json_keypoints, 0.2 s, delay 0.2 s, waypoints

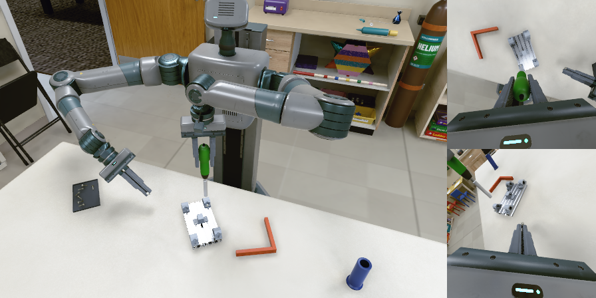R 505 -145 68, 6 77 -63, 71 -47 -52, 3. L 459 70 239, 0 0 -100, 43 -90 0, 36. Base. Camera 1135 379 889, -73 -27 -63, -35 94 1
{"right": {"points": [498.6, -238.1, 143.6, 497.1, -139.8, 73.9, 513.3, -150.6, 62.0]}, "left": {"points": [459.3, 70.0, 358.7, 471.4, 44.3, 238.8, 447.4, 95.0, 238.6]}, "base": [0.0, 0.0, 0.000]}

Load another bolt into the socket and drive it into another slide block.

{"right": {"points": [482.5, -204.4, 134.2, 481.4, -100.9, 72.6, 500.7, -104.9, 68.9]}, "left": {"points": [472.3, -2.0, 380.7, 482.2, -23.9, 260.9, 462.3, 18.1, 260.6]}, "base": [0.1, -0.2, 0.000]}
